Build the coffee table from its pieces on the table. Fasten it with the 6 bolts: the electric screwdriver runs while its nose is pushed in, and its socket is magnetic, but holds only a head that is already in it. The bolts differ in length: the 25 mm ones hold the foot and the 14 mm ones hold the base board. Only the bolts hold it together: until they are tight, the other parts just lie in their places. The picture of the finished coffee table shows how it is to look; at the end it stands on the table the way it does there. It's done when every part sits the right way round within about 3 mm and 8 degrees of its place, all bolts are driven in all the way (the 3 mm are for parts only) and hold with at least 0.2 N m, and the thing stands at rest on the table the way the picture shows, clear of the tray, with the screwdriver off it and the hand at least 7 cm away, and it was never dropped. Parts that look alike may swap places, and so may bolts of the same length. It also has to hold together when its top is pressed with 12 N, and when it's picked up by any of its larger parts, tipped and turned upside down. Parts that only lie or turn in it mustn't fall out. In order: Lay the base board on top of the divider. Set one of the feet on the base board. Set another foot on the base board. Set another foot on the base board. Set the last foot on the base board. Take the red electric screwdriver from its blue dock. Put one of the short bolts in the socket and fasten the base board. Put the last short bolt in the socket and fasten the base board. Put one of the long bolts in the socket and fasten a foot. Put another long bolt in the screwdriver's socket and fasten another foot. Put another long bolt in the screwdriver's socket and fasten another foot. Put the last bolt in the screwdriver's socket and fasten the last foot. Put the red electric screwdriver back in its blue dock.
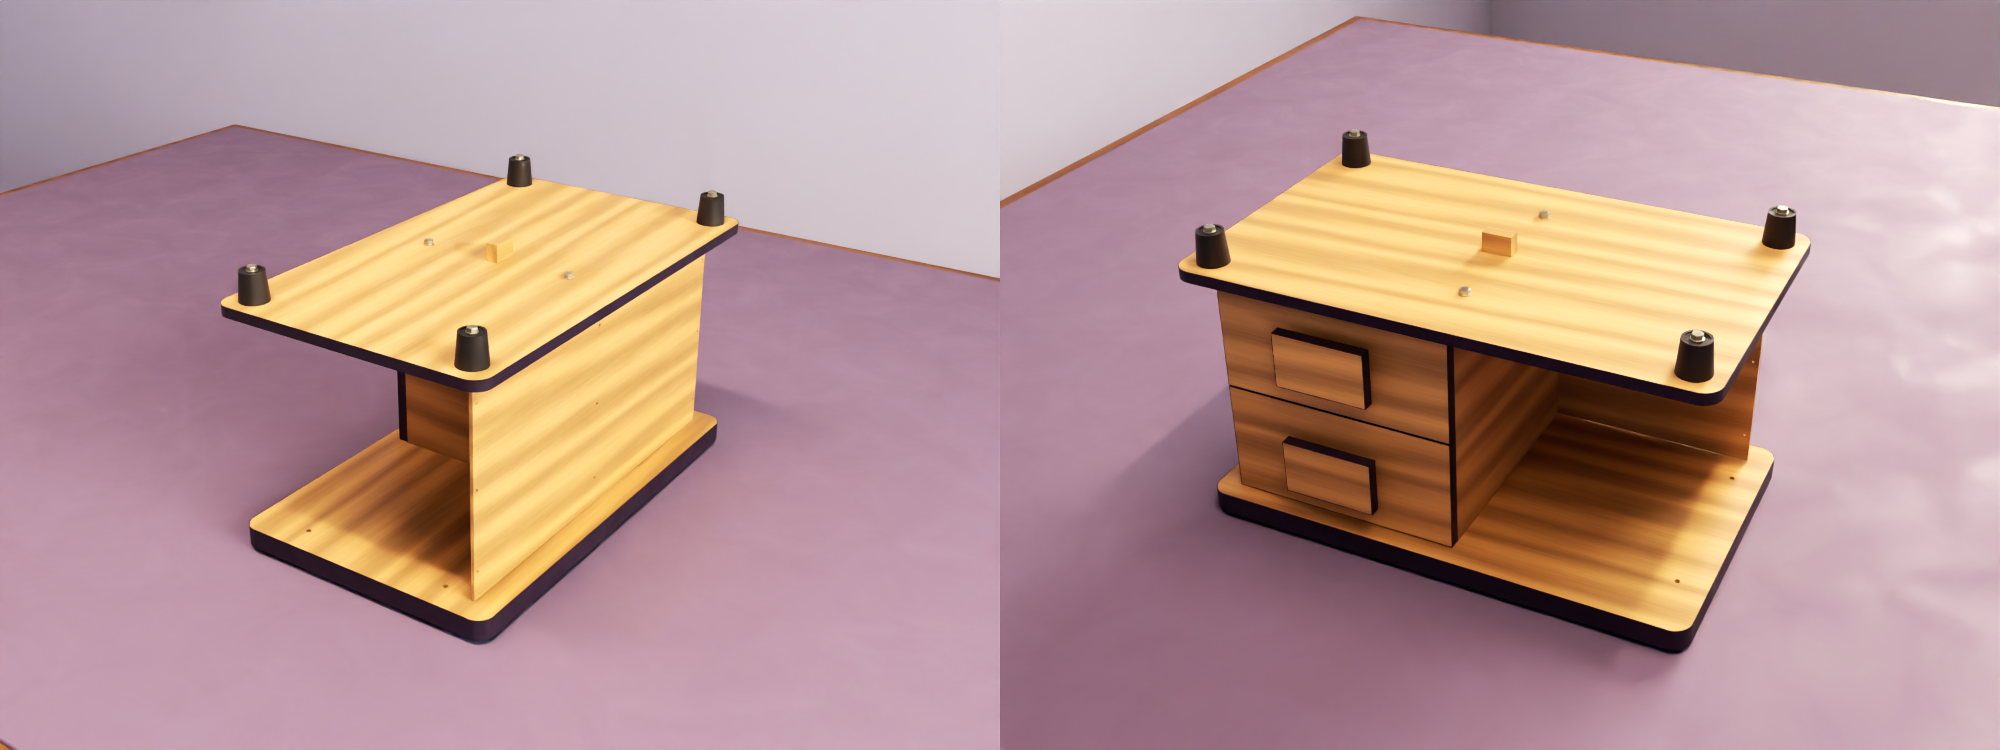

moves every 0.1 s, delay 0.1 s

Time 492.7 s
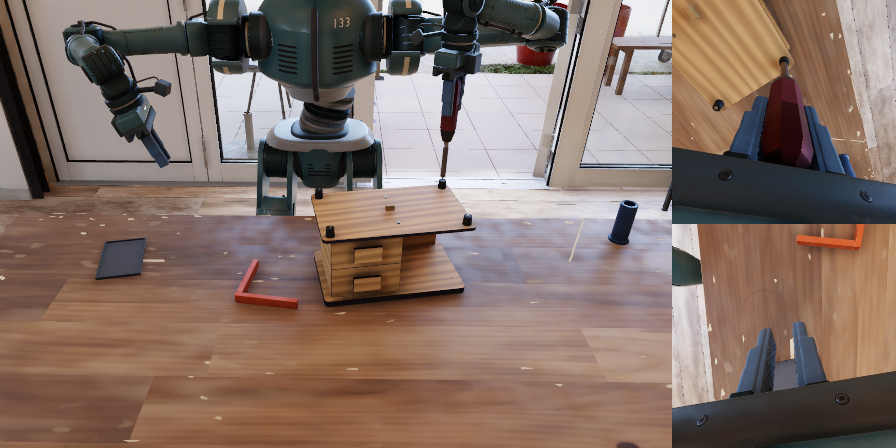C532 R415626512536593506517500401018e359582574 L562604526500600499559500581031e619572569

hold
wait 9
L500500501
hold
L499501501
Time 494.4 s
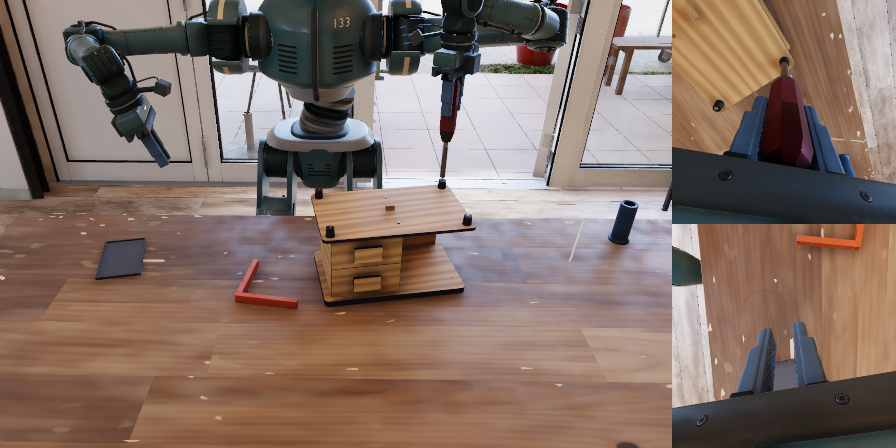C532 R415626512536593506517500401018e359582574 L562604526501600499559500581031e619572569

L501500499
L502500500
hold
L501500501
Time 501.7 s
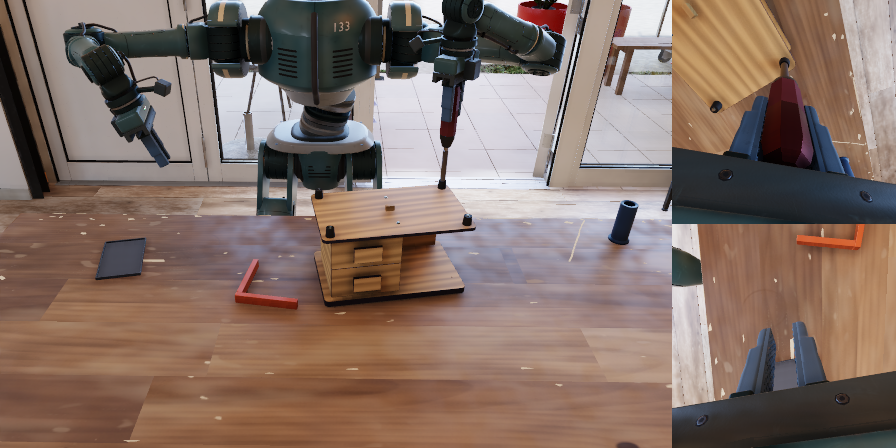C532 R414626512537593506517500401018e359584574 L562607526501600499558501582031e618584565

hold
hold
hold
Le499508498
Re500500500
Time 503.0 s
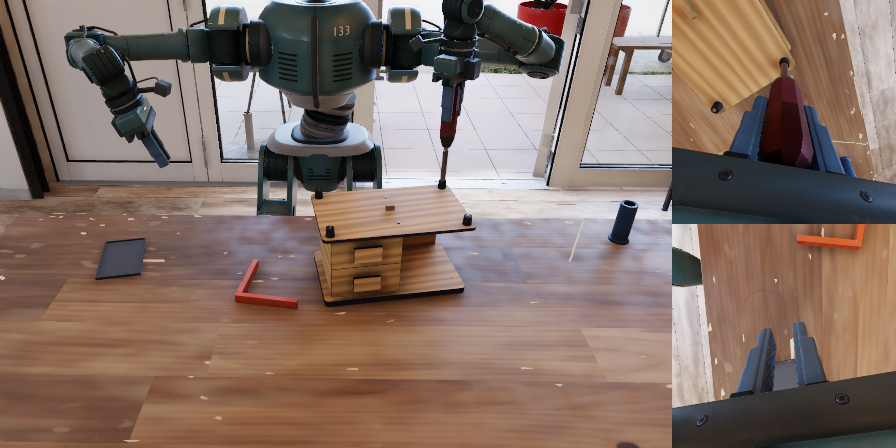C532 R414627512536593507517500401018e359585574 L562607526501600499558501581031e618585565

Le500505500
Re500496500
Le500505500
Re500495500
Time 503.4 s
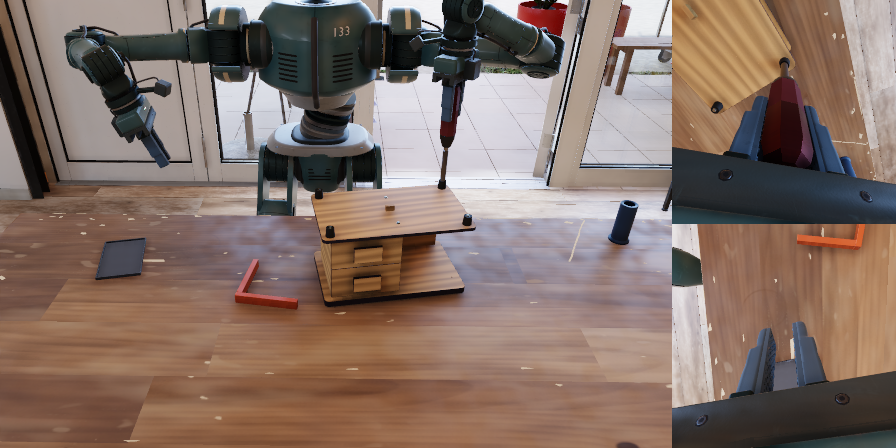C532 R414627512536593506517500401018e359585574 L562607526501600499558501581031e618585565

Le500505499
hold
hold
hold
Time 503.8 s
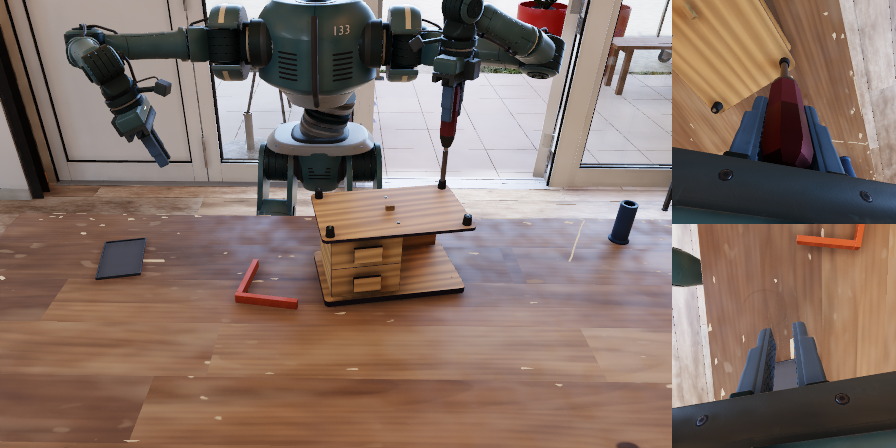C532 R415627512536593506517500401018e359584574 L562607526501600499558501581031e617586564

hold
hold
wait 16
L501503500
L501497500e501495502
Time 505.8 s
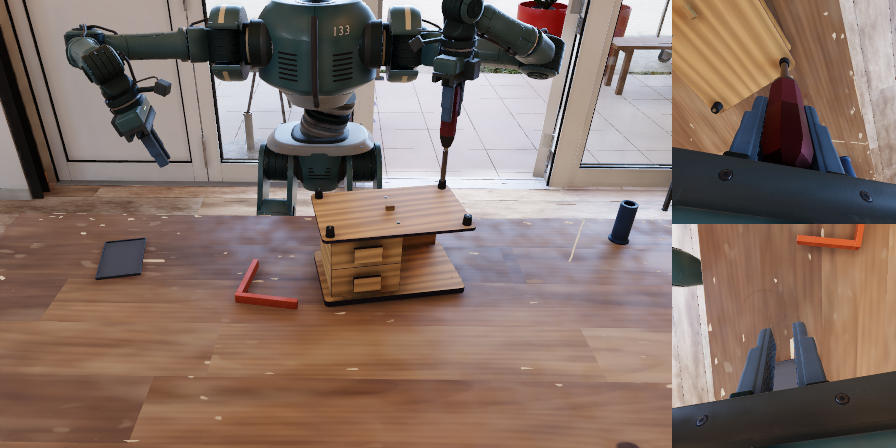C532 R414626512537593506517500401018e359584574 L562607526501600499558501581031e617586564

L501492501e501489503
L500490501
L500486500e499488499
L499486499
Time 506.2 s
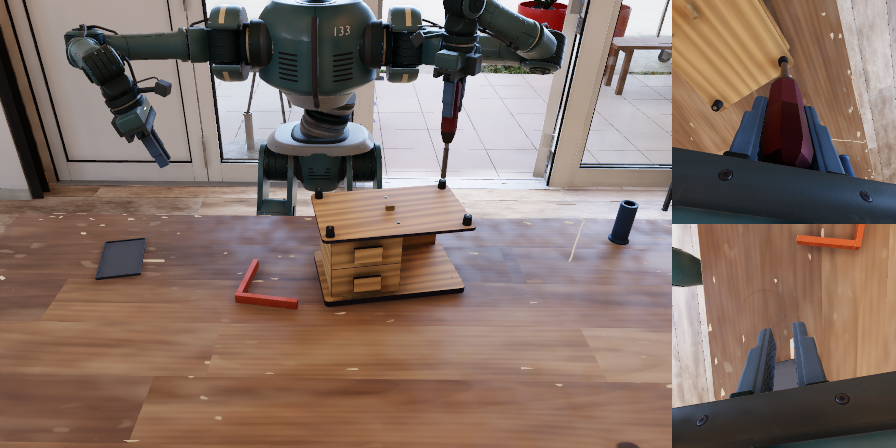C532 R415626512536593506517500401018e359584574 L562604526500600499559500581031e618583565

L499490500e499490501
hold
hold
hold
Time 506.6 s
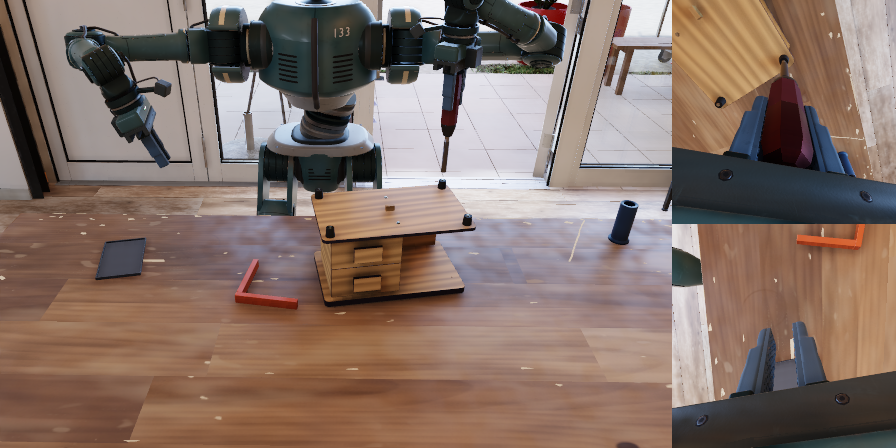C532 R415626512536593506517500401018e359585574 L562601526501600499558500581031e617579565

hold
L500499500
hold
B500501500
B498504500
B495510500
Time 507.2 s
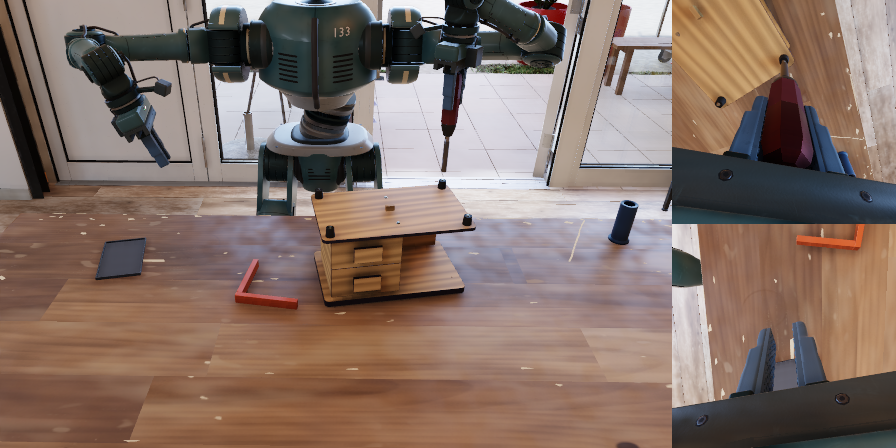C532 R415626512536593506517500401018e360585574 L562601526501600499558500581031e617579565

B492516500
B490522500
B487526500
B485530500
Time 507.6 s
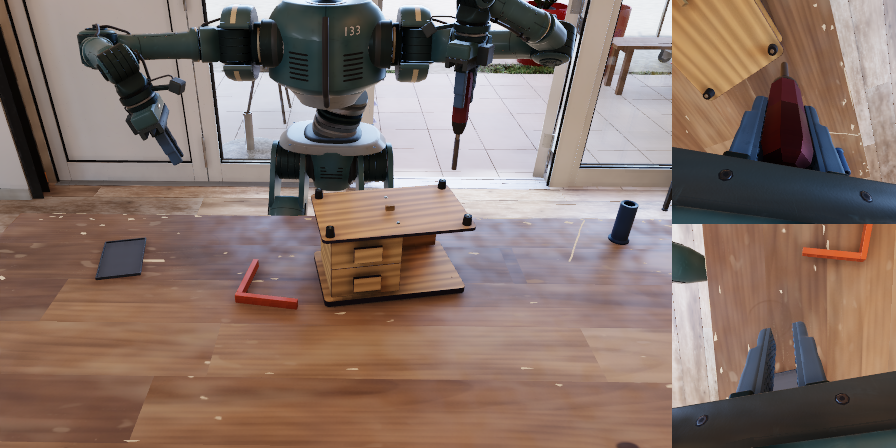C532 R422626515537593506517500401018e366585577 L570601529501600499558500581031e623579568

B484533500
B484535500
B483536500
B482536500
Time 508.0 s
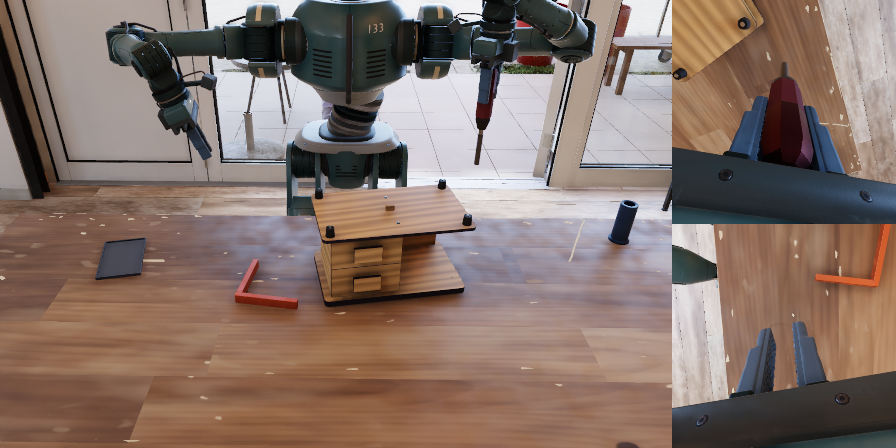C532 R437626522536593506517500401018e379585583 L584601536500600499558500581031e637579574

B483536500
B484534500
B485531500
B487527500
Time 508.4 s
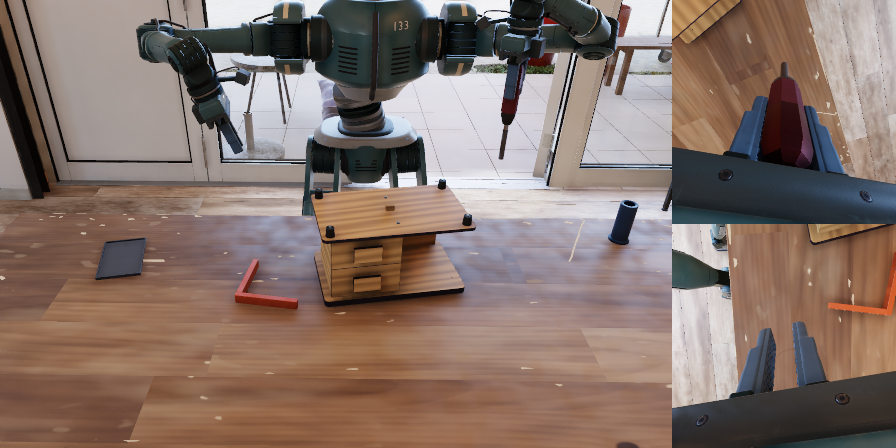C532 R452626529536593506517500401018e395585590 L599601543500600499558500581031e652579581

B489523500
B491518500
B494512500
B497506500
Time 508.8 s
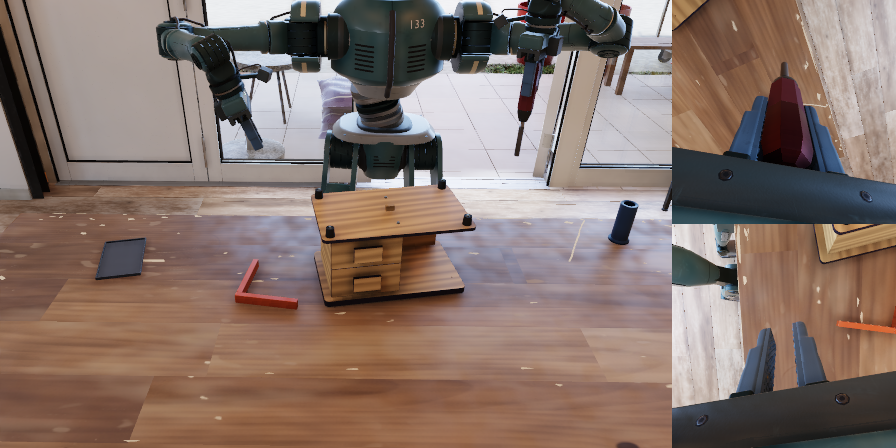C532 R461626534536593506517500401018e405585595 L609601548500600499558500581031e663579586

B499504500
B500509500
B500515500
B499518500
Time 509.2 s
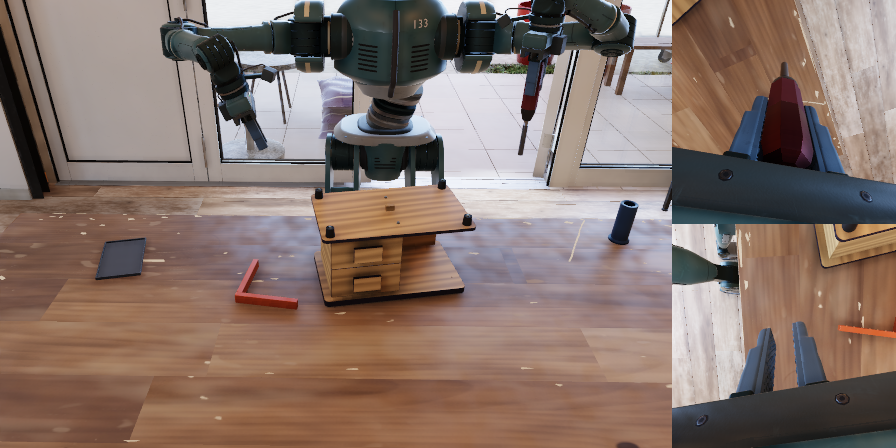C532 R463626534537593506517500401018e408585596 L611600548501600499559500581031e666579587

B499514500
hold
hold
hold
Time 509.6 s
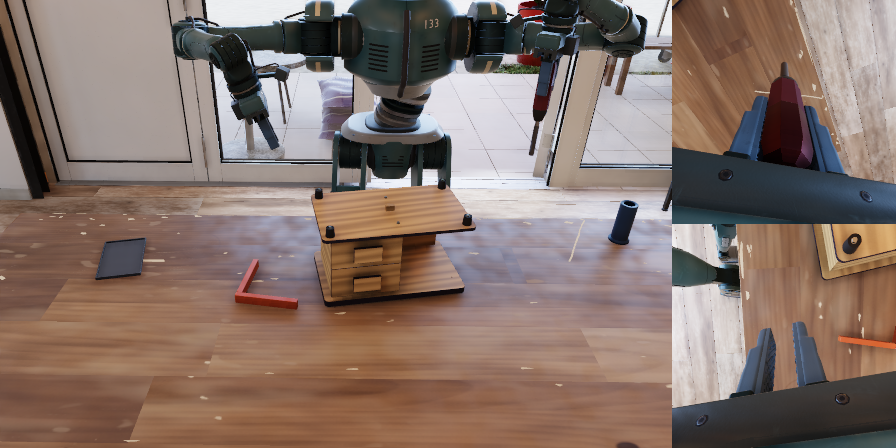C532 R469626534536593506517500401018e413585596 L616601548500600499558500581031e671579587

hold
hold
hold
hold
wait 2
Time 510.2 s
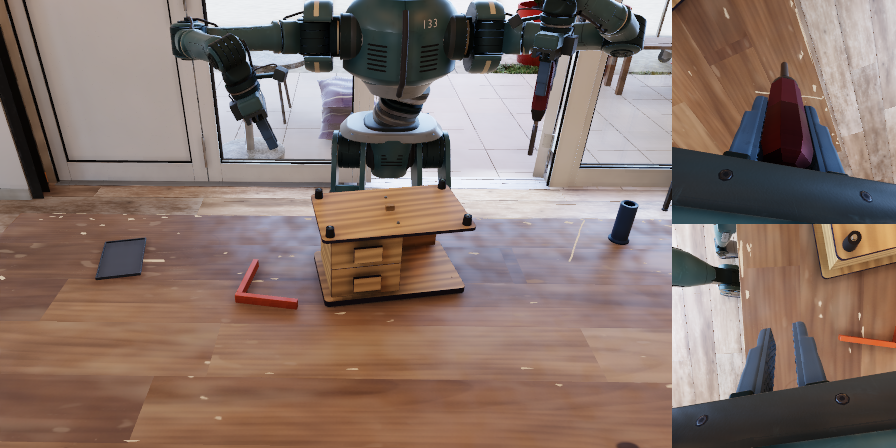C532 R468626534536593506517500401018e413585596 L616601548500600499559500581031e671579587

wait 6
L501499500
L507500499500498500500
L515502498500496500500
L528505496500492500500
L540508495500488500500
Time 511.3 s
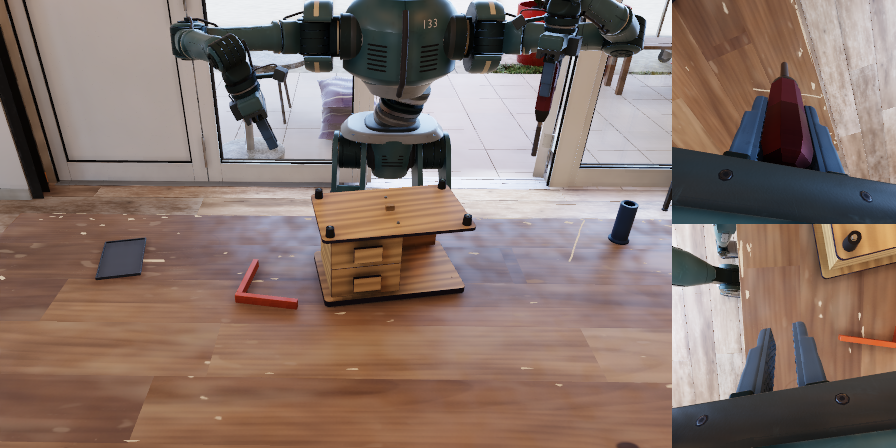C532 R468626534536593506517500401018e413585596 L619601548500600499556500583031e672580589

L546511494500487500500
L547514493499486500500
L547516492499486500500
L548516491500486500500
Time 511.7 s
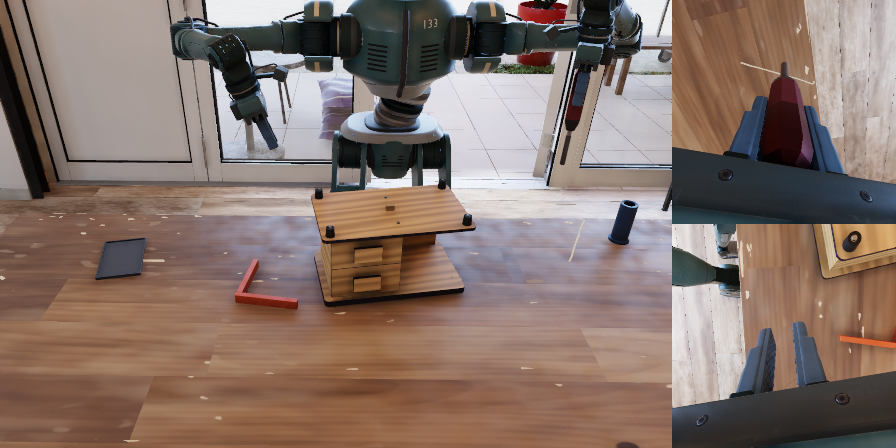C532 R468626534536593506517500401018e413585596 L637606545500600499540501592031e676584601

L547516490500487499500
L546516490500487499500
L545517490500487500500
L544517491500487500500
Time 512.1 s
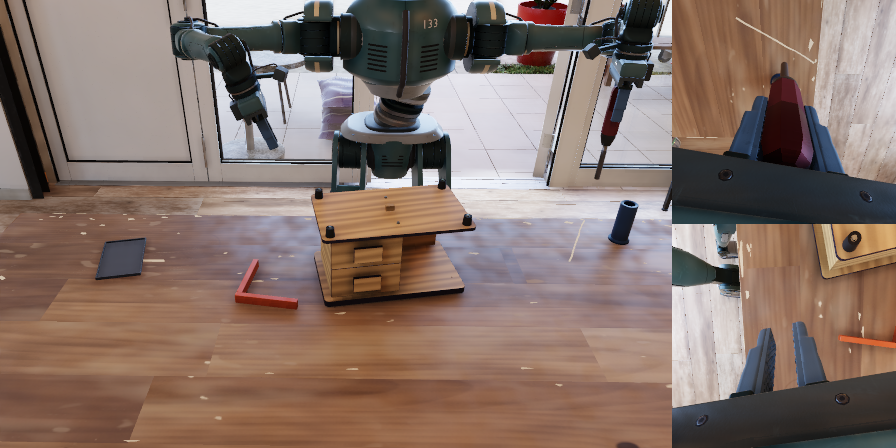C532 R468626534536593506517500401018e413585596 L657614541501600499521500598031e678586609

L539516492500488499500
L531513493499491499500
L521509495499494500500
L513505497500496500500
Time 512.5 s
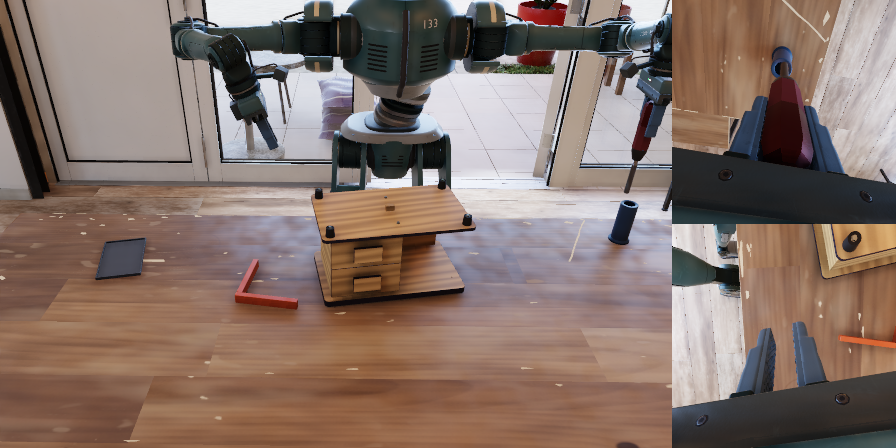C532 R468626534536593506517500401018e413585596 L674621538501600500504500600031e678587610

hold
L501499499
hold
hold
